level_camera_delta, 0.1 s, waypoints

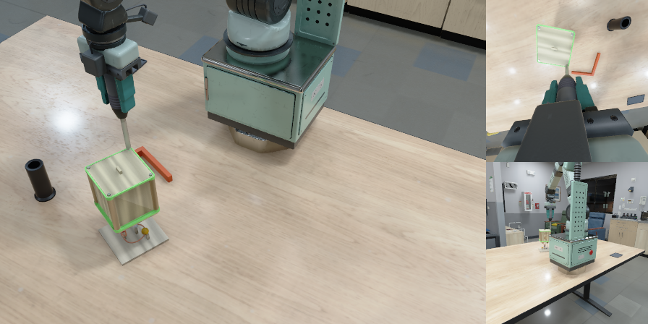R -218 568 742, 0 100 0, -84 0 54, 34. Camera 893, 1 70 72, 100 -1 0

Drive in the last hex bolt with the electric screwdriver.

R500507500500500500466
